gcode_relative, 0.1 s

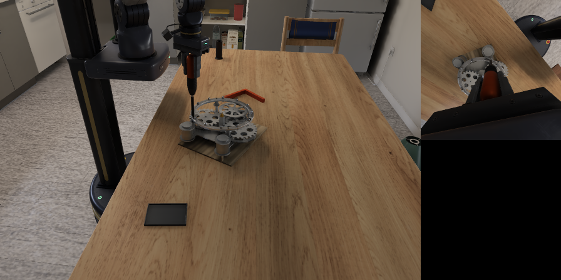R 343 -287 1031, -1 0 -100, -87 50 1, 33. Base. Camera 514 -1245 1439, -9 81 -57, 99 12 1

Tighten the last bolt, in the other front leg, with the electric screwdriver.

G91 G1 X-0.1 Y0.1 Z-0.3 A0.0 B0.0 C0.0 S0.0
